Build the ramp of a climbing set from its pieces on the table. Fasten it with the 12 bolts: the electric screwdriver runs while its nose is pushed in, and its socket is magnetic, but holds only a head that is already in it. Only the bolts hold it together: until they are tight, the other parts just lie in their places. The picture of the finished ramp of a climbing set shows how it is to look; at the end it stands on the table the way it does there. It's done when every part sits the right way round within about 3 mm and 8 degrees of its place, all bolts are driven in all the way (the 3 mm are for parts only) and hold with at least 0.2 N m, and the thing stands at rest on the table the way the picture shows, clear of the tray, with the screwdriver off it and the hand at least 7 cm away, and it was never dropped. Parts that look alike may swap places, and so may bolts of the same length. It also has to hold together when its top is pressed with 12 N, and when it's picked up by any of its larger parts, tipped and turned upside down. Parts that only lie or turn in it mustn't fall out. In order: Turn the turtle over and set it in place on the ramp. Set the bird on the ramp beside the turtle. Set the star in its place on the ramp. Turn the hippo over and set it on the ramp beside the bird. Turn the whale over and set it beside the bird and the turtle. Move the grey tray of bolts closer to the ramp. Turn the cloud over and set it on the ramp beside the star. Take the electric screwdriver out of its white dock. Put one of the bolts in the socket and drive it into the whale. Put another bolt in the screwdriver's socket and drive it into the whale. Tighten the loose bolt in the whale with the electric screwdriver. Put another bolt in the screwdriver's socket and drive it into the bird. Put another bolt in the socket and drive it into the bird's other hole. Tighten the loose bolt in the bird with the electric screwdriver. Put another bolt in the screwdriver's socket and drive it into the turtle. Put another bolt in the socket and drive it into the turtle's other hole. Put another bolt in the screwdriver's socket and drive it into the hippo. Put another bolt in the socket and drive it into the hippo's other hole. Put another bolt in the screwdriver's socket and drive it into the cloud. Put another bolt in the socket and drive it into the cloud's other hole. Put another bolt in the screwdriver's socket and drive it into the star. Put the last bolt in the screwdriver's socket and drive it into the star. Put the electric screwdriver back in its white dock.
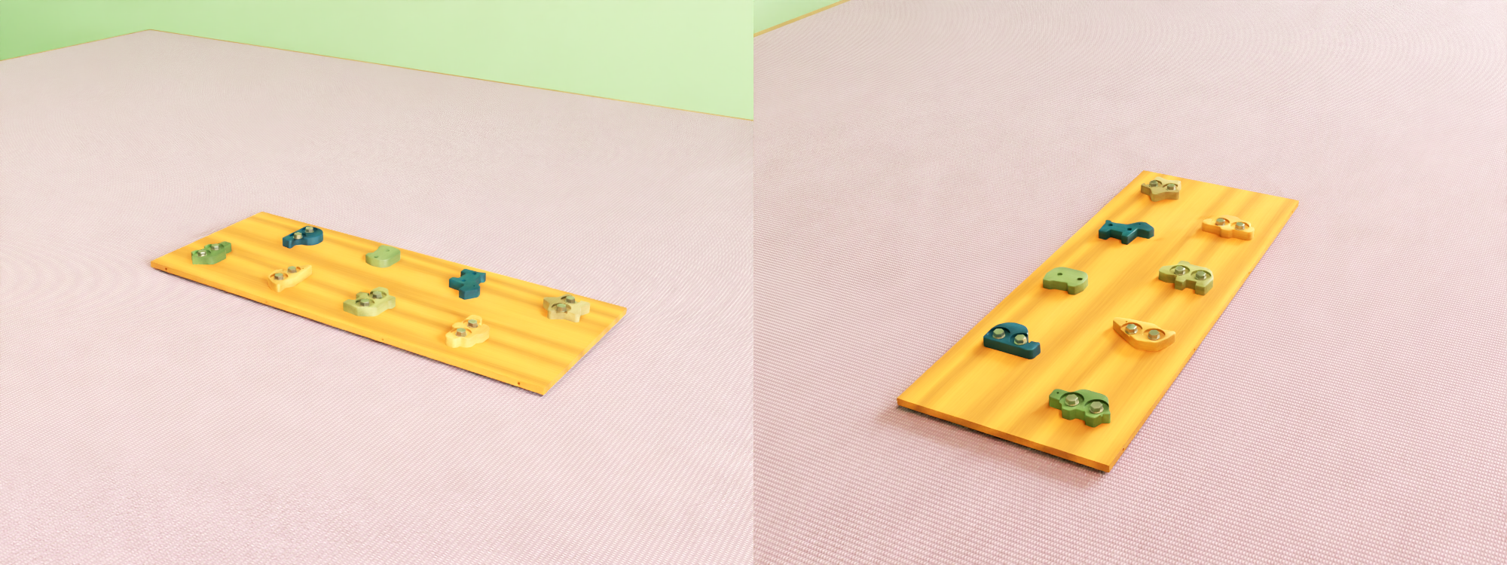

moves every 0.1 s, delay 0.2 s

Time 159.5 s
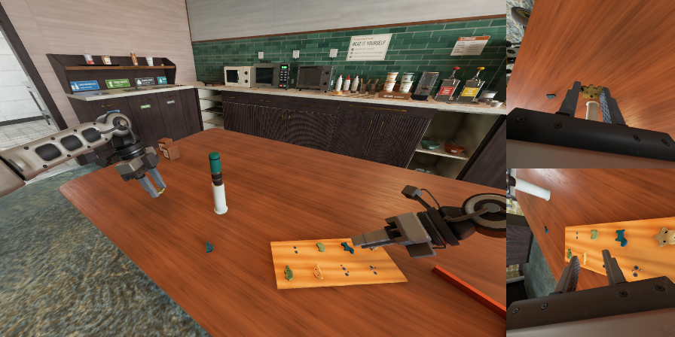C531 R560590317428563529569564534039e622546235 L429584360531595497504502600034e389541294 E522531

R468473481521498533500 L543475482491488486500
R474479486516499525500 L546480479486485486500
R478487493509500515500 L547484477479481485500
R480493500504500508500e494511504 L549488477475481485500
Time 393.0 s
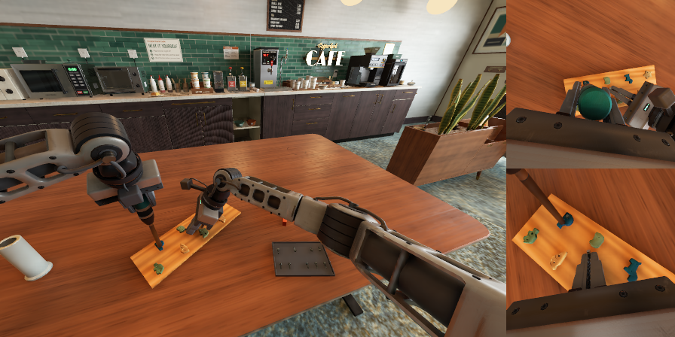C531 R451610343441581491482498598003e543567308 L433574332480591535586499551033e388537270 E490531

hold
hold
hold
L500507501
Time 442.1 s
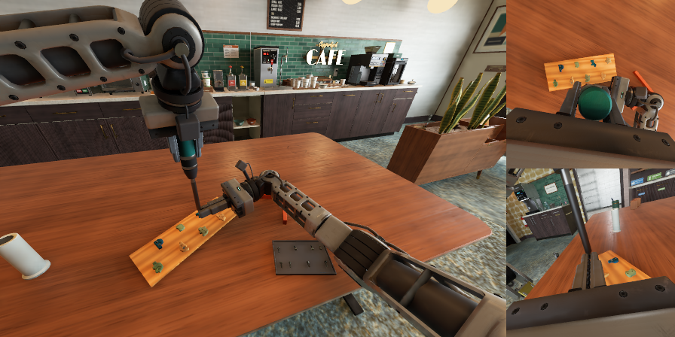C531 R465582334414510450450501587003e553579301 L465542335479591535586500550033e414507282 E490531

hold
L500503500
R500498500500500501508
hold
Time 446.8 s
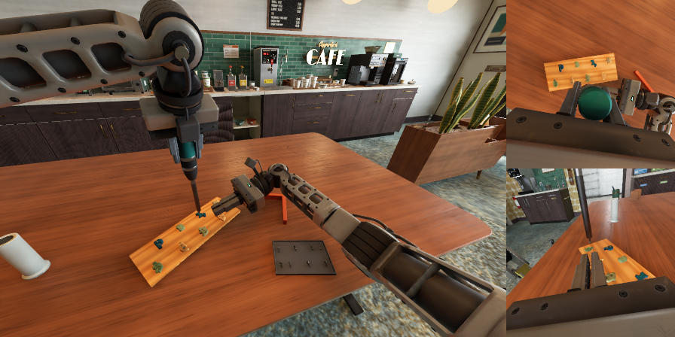C531 R473585338416520451448492585005e558575303 L465543335479591535587500550033e414507282 E490531

R546517492532487482500 L477526491
R548516492531484480500 L474530490
R549514493529482479500 L476529491
R548514494527480478500 L482524493
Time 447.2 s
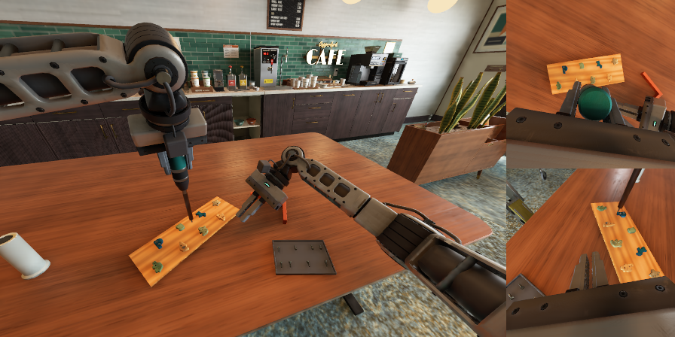C531 R493591336435566462430467563007e575570303 L458551333479591536587500550033e406510279 E490531

R548513494525479477500 L489519496
R547511494522478475500 L495515498
R541510495518480477500 L499511499
R530512496512486484500 L500505499
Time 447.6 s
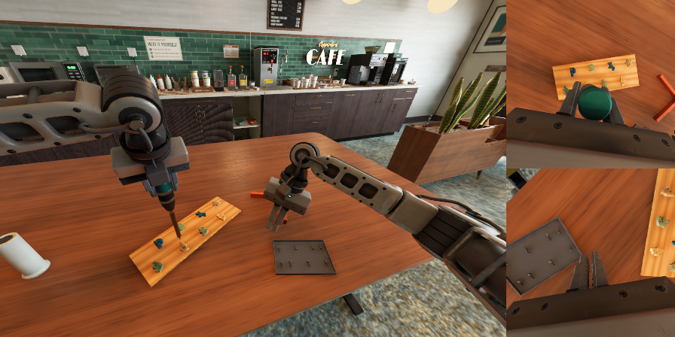C531 R515598333471594483406476525007e588563301 L450562330480591535587500550033e398517276 E490531

R518514497506492491500
R507515498
R501513499500500499500
R500507500
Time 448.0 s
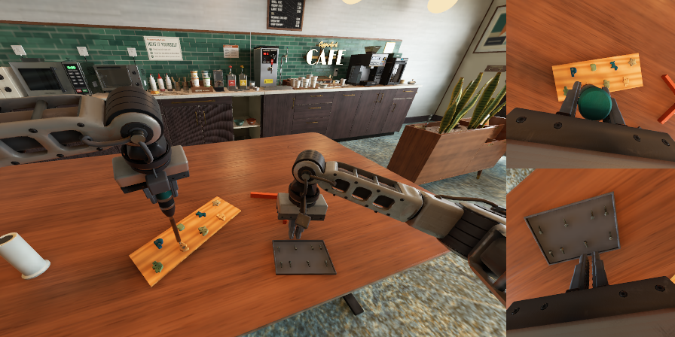C531 R529603331499600500400499501007e593560299 L449565330479591535587500550033e397518276 E490531

hold
hold
hold
hold
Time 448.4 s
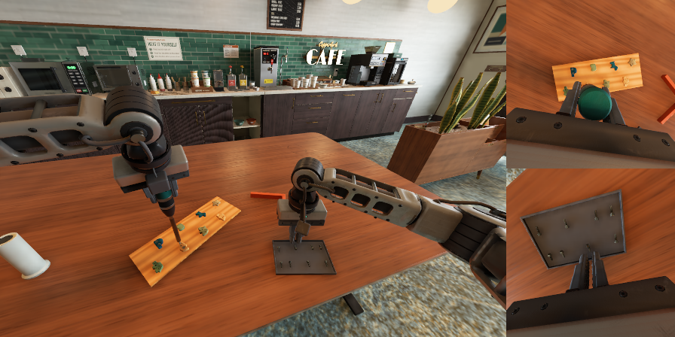C531 R529606331499600500400499500007e593561299 L449565330479591535587500550033e397518276 E490531

hold
hold
hold
hold
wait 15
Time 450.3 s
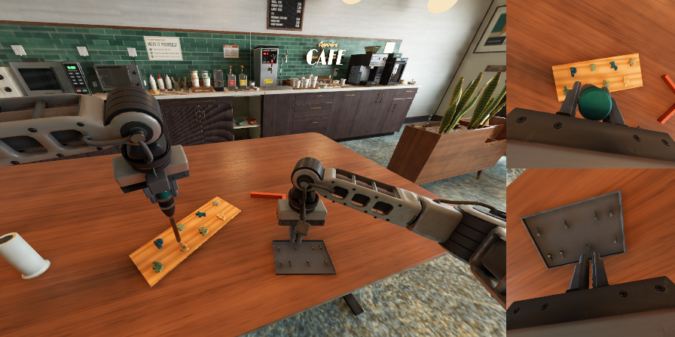C531 R529606331499600500400499501007e593561299 L449565330479591535587500550033e398518276 E490531

hold
hold
hold
hold
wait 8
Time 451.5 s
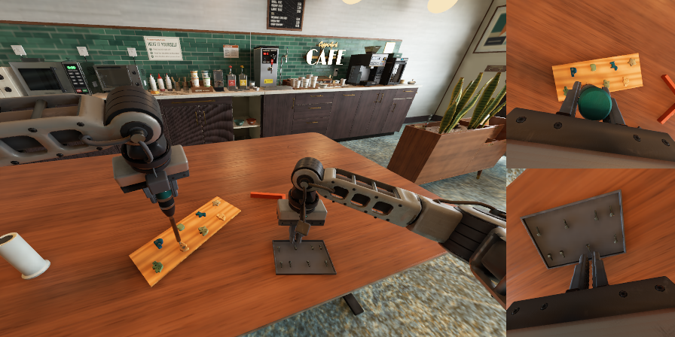C531 R529606331499600500400499501007e593561299 L449565330479591535587500550033e398518276 E490531

hold
hold
hold
hold
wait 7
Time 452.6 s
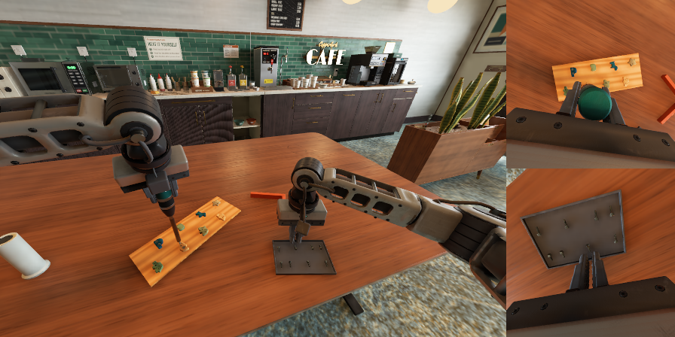C531 R529606331499600500400499501007e593561299 L449565330479591535587500550033e398518276 E490531

hold
hold
hold
hold
hold
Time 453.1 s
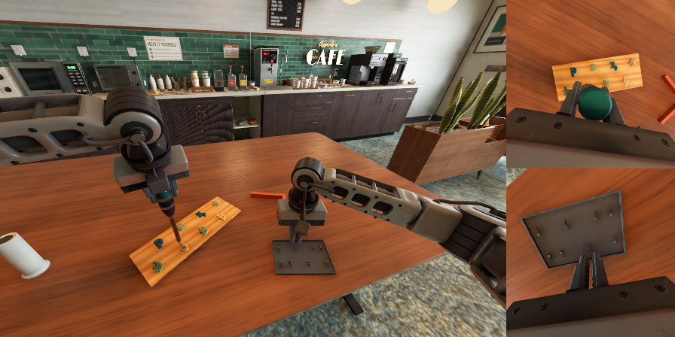C531 R529606331499600500400499501007e593561299 L449565330479591535587500550033e398518276 E490531

hold
hold
hold
hold
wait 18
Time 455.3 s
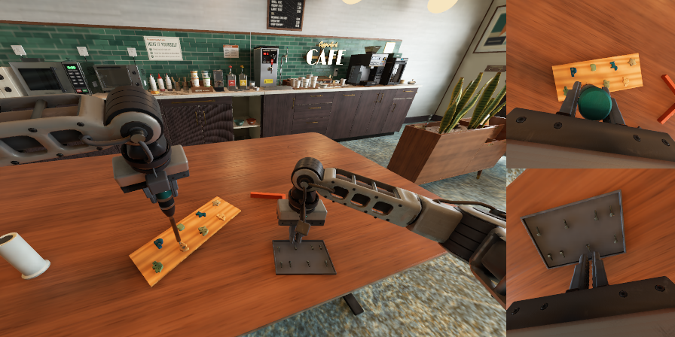C531 R529606331499600500400499501007e593561299 L449565330479591535587500550033e398518276 E490531

hold
R500501500500499500500 L500500500
R500504498500495499500 L500501500
R500507496500493499500 L500503500
R500508497500495500500 L500503500
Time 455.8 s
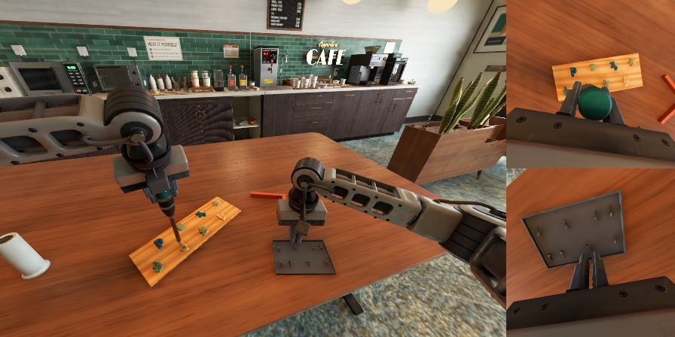C531 R529606331499600500400499500007e593561299 L449565330479591535587500550033e397518276 E490531

R500507500 L500503500501500500500
R500505500 L500503500
R500504500 L500502500
R500502500
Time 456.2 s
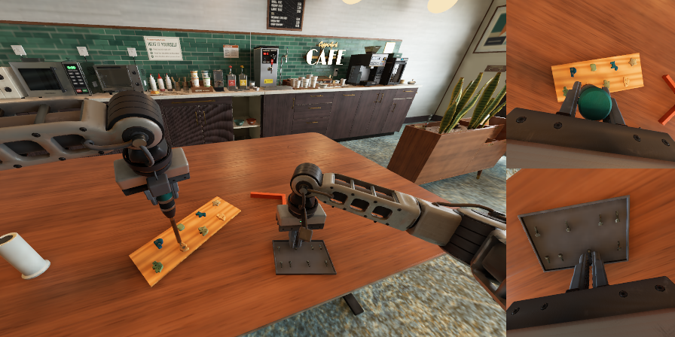C531 R529610330500600500400500493007e593562298 L449567330479591536587500550033e397519276 E490531

R500502500500500500497 L500500500
hold
hold
hold
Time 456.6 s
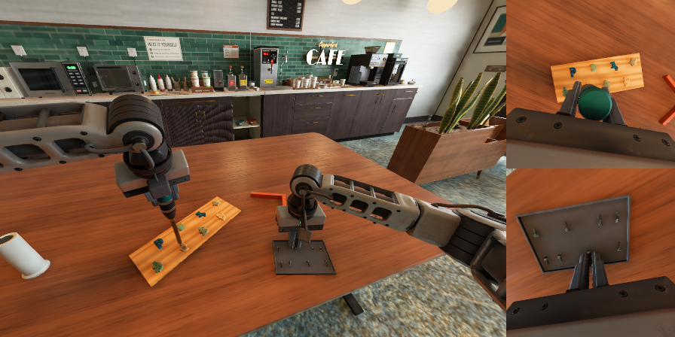C531 R529610330500600500400500493006e593563298 L449568330479591536587500550033e397520276 E490531

hold
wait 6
Re501492502 Le500512503
hold
hold
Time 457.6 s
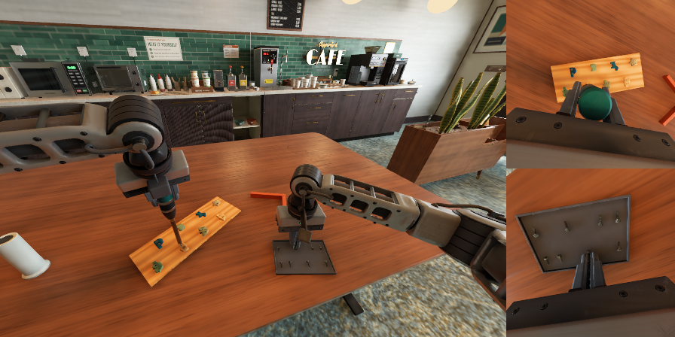C531 R529610330500600500400500493002e593563298 L449568330479591536587500550033e397520276 E490531

hold
hold
R500500500
R500494500
R496487501500503501500
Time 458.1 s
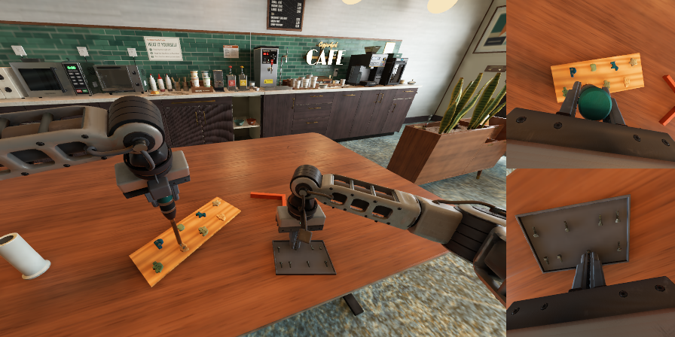C531 R529611330500600500400500493002e594561299 L449568330479591536586500550033e397523276 E490531

R486482504499512506500
R475484507497520511500
R463490511495525513500
R454496513493528514500
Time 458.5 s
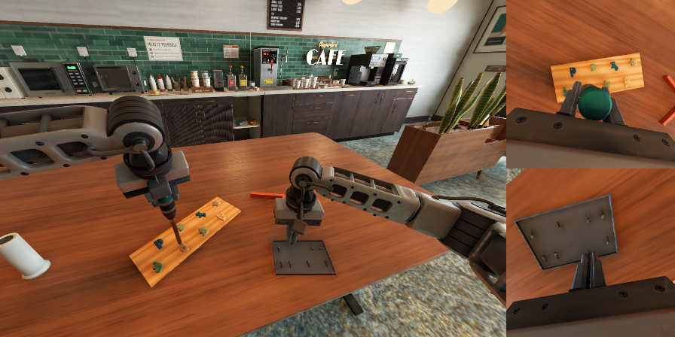C531 R525605332494600499400494505002e593560300 L449568330479591536587500550033e397523276 E490531

R450499513491528514500
R450499513490527514500
R450499514489526513500
R451499514488525513500
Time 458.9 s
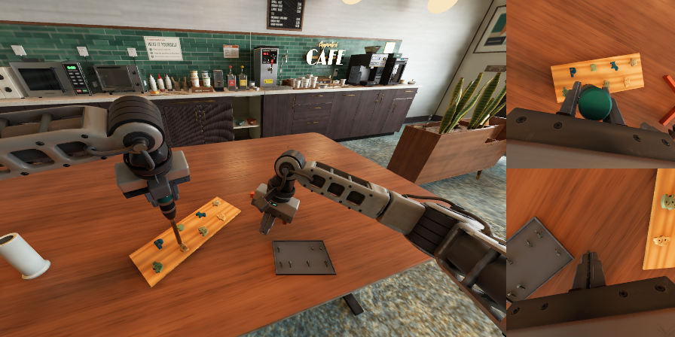C531 R508603336475597495411479542002e583563303 L449568330479591536586500550033e397523276 E490531

R451497513486525513500
R451497513485525512500
R451496513484524512500
R453497513483523512500
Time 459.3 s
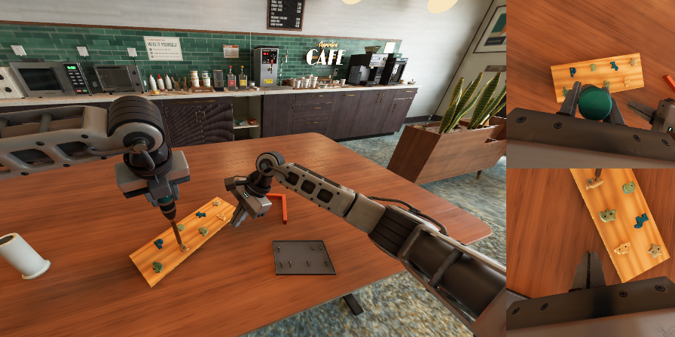C531 R483602343451587490444477580002e569568306 L449568330479591536587500550033e397523276 E490531

R457498513482521512500
R463502511484518510500
R476509508490510506500
R488514504497504502500
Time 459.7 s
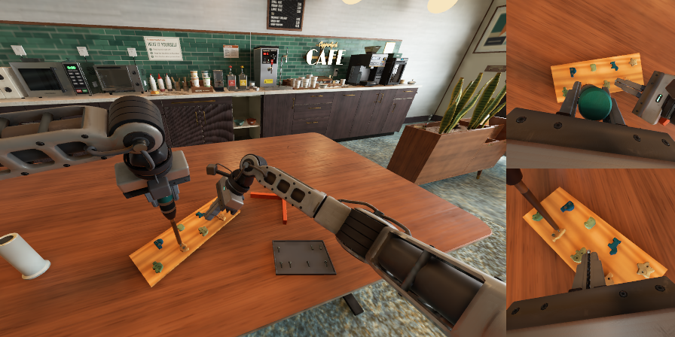C531 R463601349433573487476495597002e553570307 L449568330479591536587500550033e397523276 E490531

R496513502
R500510500
R501509500
R502509501
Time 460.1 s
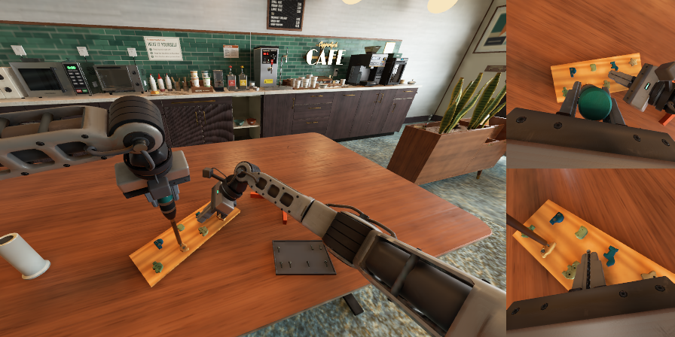C531 R458606350430571488483500599002e547571306 L449568330479591536587500550033e397523276 E490531

R502508501
R503510501
hold
hold
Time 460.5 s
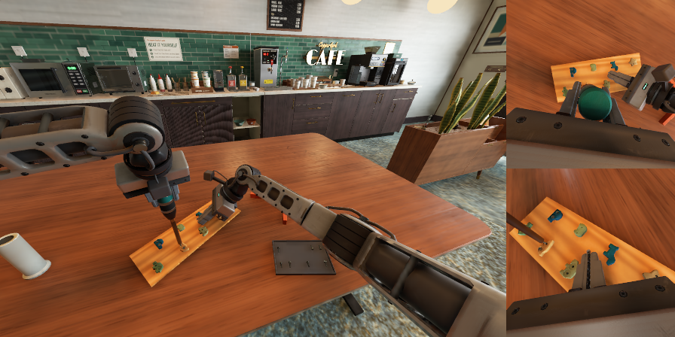C531 R458608351429570488483499598002e547572305 L449568330479591536587500550033e397523277 E490531

hold
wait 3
R503511501
R503512501
R503513501
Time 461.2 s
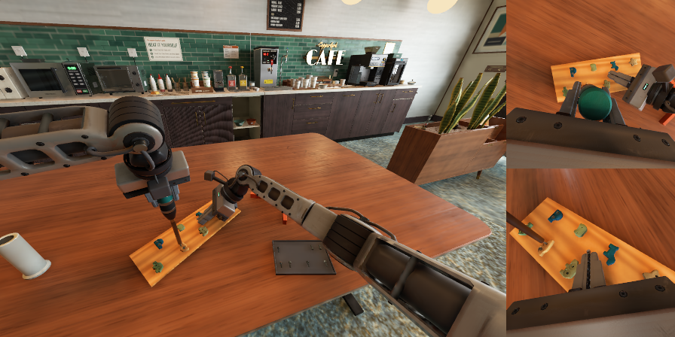C531 R458608351429569488482499598002e547572305 L449568330479591536587500550033e397523277 E490531

R503514501
hold
hold
hold
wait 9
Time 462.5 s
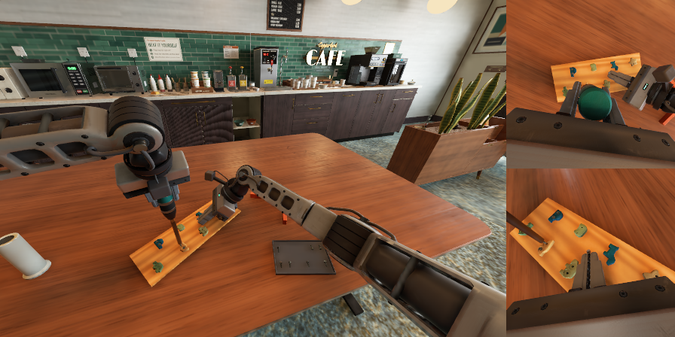C531 R458608351428569488482499598002e547573305 L449568330479591536587500550033e397523277 E490531

hold
hold
hold
hold
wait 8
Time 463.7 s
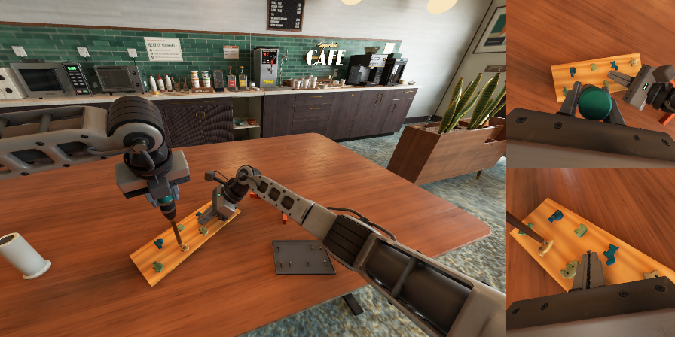C531 R458608351428569488482499598002e547573305 L449568330479591536587500550033e397523277 E490531

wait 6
L499500502499500500500
L499500503499500499500
hold
hold
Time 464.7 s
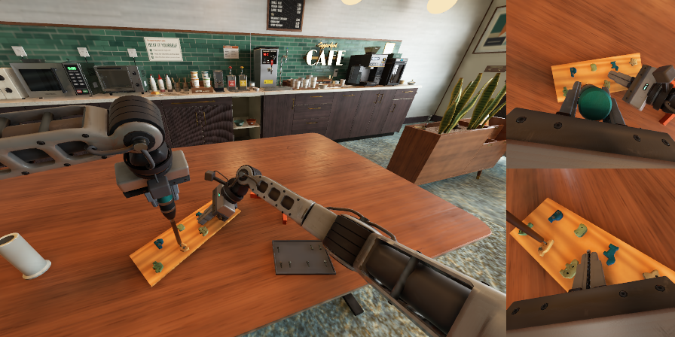C531 R458608351428569488482499598002e547573305 L449568330479591536587500550033e397523277 E490531

L500501501
L500503501
L500504501
L500503501
L499503501
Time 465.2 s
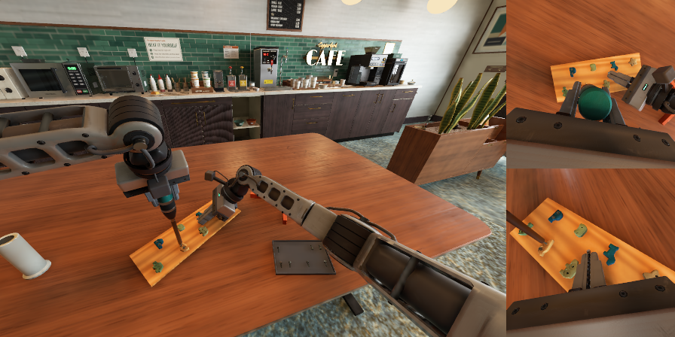C531 R458608351428569488482499598002e547573305 L449568331480591535587499550033e397523277 E490531

hold
hold
hold
hold
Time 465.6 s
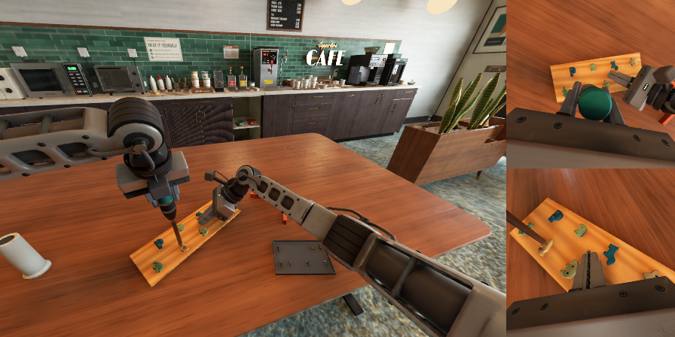C531 R458608351428569488482499598002e547573305 L449569331480591536587499550033e396524277 E490531

hold
Le501508502
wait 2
L500500501
L500499501
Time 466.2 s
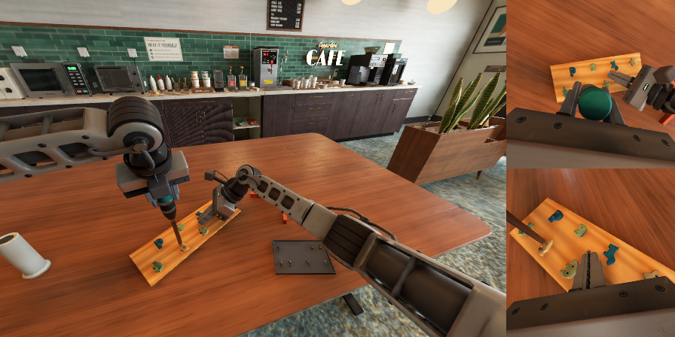C531 R458607351428569488482499598002e547573305 L449568331480591536587499550033e397525277 E490531

hold
hold
hold
hold
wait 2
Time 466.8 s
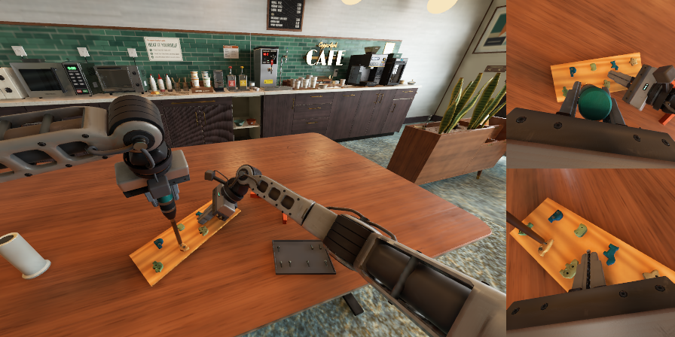C531 R458607351428569488482499598002e547573305 L449568331480591535587499550033e397525277 E490531

hold
hold
hold
hold
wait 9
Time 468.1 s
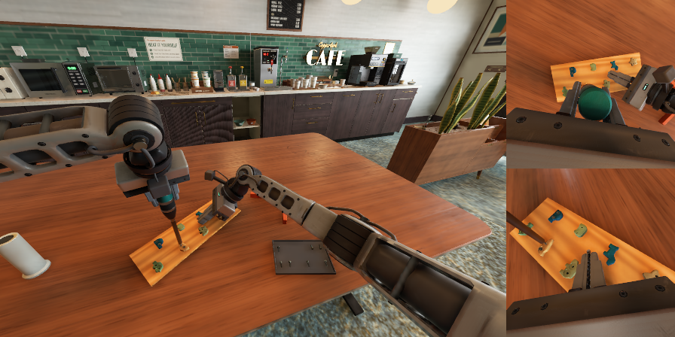C531 R458607351428569488482499598002e547572305 L449568331480591535587499550033e397525277 E490531

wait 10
L499500501
L498500501
L497500501
L498500501500500499500
hold
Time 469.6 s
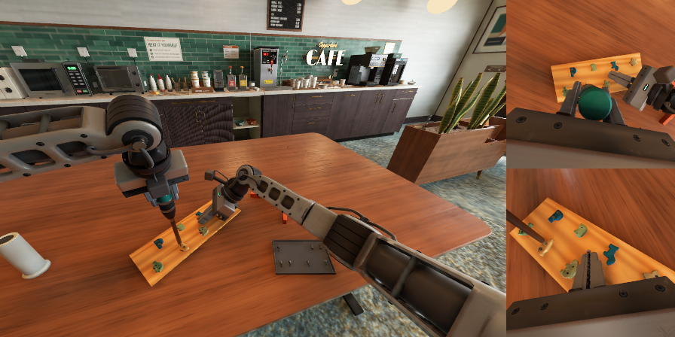C531 R458607351428569488482499598002e547572305 L449568331480591535586499550033e396525277 E490531

L500501500
L500502501
L499503501
L500503501
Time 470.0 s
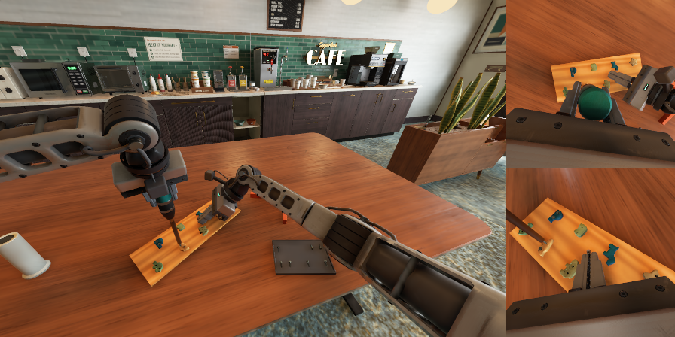C531 R458607351428569488482499598002e547572305 L448568330481591536587499550033e396525276 E490531

L500503501499500500500
hold
hold
L499501501
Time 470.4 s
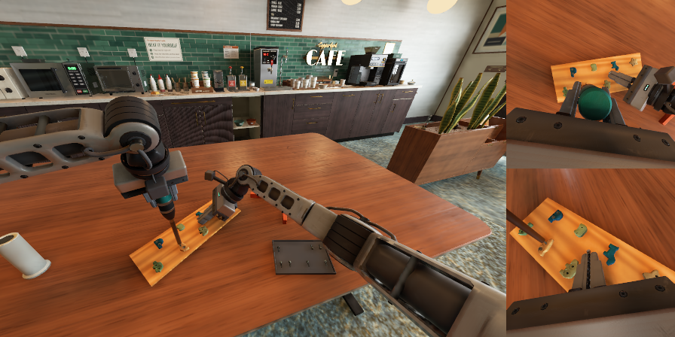C531 R458607351428569488482499598002e547572305 L448569330481592535586499550033e396525277 E490531

hold
hold
Le500508502
hold
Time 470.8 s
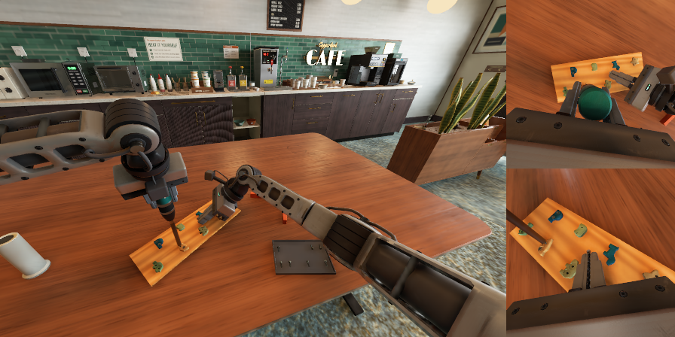C531 R458607351428569488482499598002e547573305 L448569330481592535587499550033e396526276 E490531

hold
hold
hold
hold
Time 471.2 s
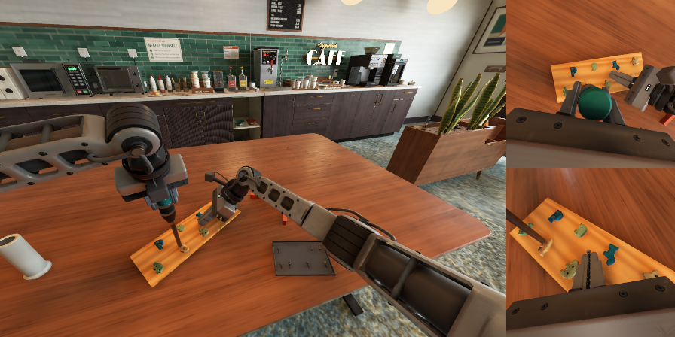C531 R458609351428569488482499598002e547573305 L448570330481592535586499550033e396529277 E490531

hold
hold
hold
hold
hold
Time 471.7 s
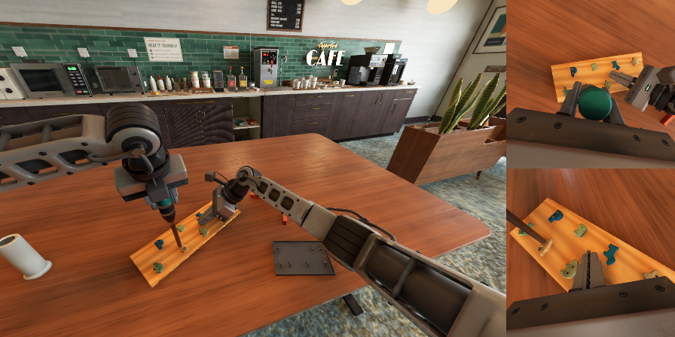C531 R458608351428569488482499598002e547573305 L448570330481592535586499550033e396529277 E490531

hold
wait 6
L500500502
hold
L501500503
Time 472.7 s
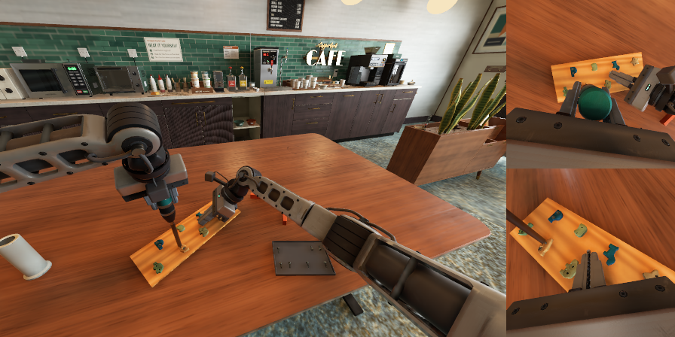C531 R458608351428569488482499598002e547573305 L448570330481592535586499550033e396529277 E490531

L501500504499500500500
L501500503
hold
hold
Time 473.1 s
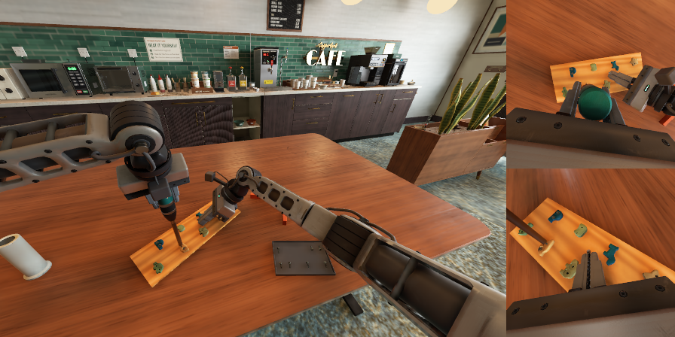C531 R458608351428569488482499598002e547573305 L449570331481592534586499550033e396529278 E490531

hold
hold
hold
hold
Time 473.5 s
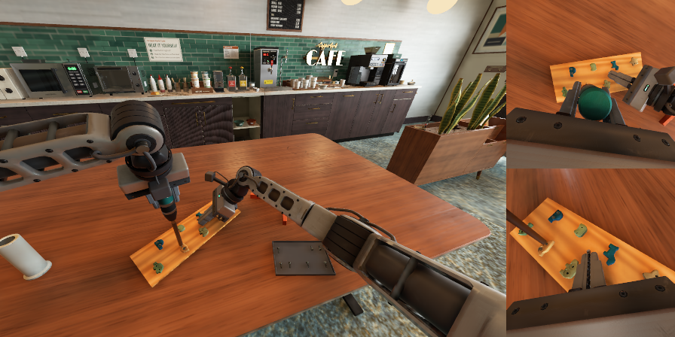C531 R458608351428569488482499598002e547573305 L449570331481592534586499550033e397529278 E490531

hold
hold
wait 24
L500501502
L500503502
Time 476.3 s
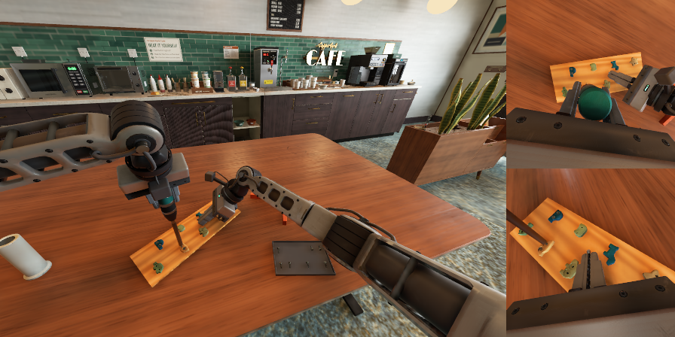C531 R458608351428569488482499598002e547573305 L449570331481592534586499550033e397529278 E490531

L500505501
L500506501
L499507501
L499508501
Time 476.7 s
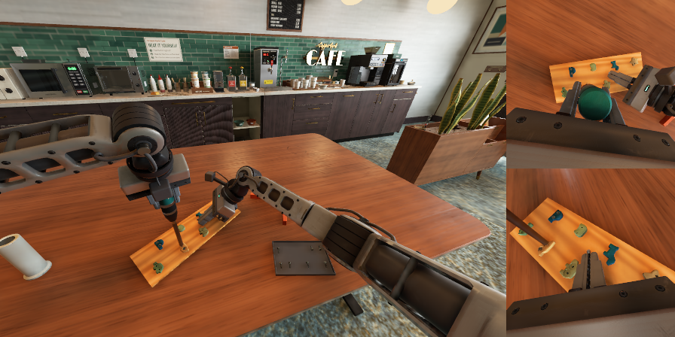C531 R458609351428569488482499598002e547573305 L449571331481592535586499550033e397529278 E490531

L499508501
hold
L500506501
hold
